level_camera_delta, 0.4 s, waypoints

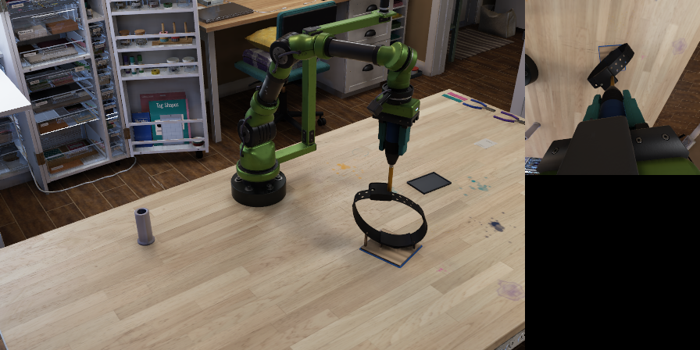R 292 680 1248, 1 100 0, 83 -1 -56, 38. Camera 1757, -1 52 86, 100 3 0

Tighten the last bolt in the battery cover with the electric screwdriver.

R500504500501500501490
